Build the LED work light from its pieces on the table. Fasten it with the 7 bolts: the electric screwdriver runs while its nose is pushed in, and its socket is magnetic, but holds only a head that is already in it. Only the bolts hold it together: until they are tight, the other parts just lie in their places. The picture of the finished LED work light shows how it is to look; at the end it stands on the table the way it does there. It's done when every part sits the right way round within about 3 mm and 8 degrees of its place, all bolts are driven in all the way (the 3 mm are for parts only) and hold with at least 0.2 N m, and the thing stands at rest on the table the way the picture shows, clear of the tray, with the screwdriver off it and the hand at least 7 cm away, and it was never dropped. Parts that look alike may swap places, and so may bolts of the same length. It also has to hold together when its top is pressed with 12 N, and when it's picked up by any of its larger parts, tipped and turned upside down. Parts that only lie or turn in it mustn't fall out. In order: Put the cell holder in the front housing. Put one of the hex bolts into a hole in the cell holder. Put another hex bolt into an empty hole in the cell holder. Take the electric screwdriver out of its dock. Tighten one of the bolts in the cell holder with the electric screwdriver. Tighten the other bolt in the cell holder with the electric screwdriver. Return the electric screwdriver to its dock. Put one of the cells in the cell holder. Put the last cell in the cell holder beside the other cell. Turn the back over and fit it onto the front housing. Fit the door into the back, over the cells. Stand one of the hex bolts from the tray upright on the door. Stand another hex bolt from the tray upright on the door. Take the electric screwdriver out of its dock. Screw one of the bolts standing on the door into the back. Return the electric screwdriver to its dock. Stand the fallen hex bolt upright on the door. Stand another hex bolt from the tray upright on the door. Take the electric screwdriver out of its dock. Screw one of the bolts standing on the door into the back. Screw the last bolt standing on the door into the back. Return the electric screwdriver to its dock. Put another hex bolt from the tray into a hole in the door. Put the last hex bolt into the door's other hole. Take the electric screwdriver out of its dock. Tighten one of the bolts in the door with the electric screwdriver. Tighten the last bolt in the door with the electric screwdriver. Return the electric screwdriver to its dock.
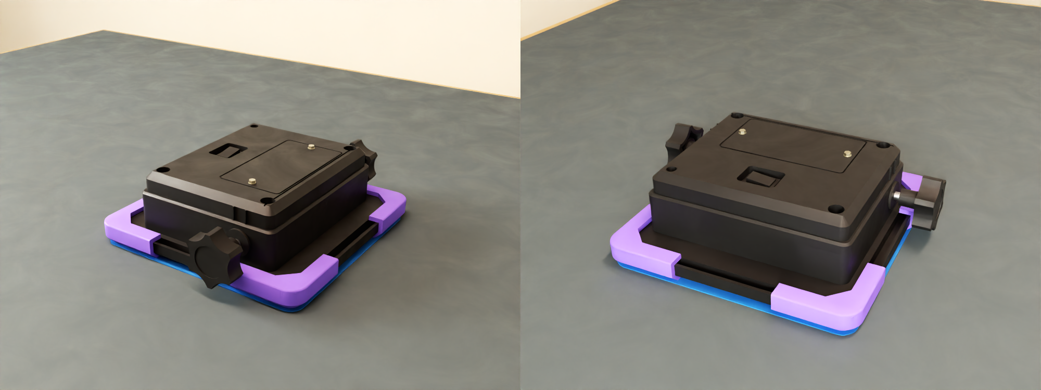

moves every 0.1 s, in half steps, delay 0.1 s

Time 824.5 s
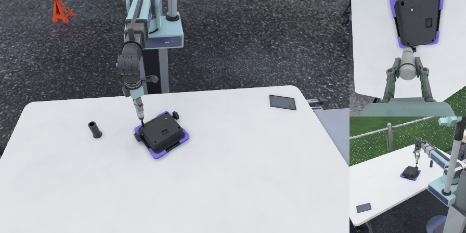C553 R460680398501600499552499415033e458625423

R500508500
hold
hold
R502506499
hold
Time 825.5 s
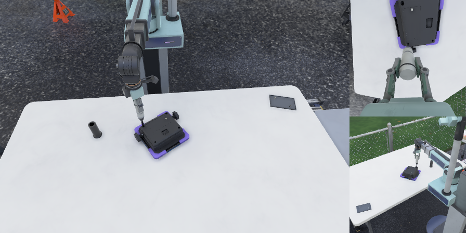C553 R460680398501600499552499415033e458625423

R502506499
hold
hold
R500506500
hold
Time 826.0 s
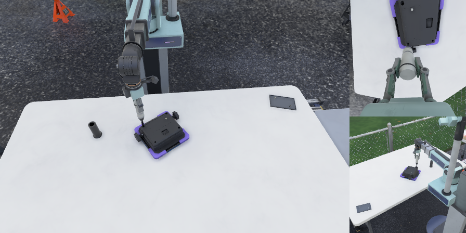C553 R460680398501600499552499415033e459626423

hold
R499506498
hold
hold
hold
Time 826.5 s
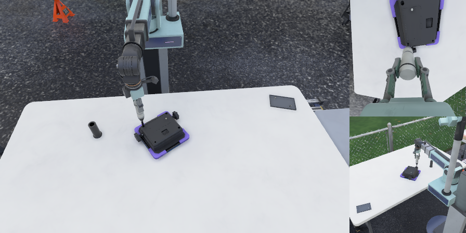C553 R460681398501600499552499415033e458626423

R500506500
hold
R502506499
R502506499
hold
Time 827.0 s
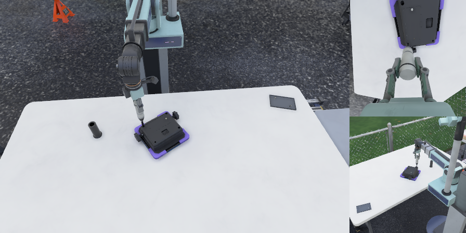C553 R460681398501600499552499415033e459626423

hold
R500506500
hold
hold
hold
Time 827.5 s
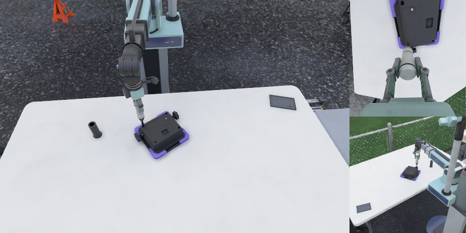C553 R460681398500600499552499415033e459626423

hold
hold
hold
hold
hold
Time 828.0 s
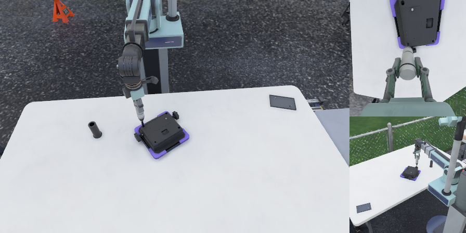C553 R460681398501600499553499415033e459626423

hold
hold
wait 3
R502484499
R502460499
R502442499
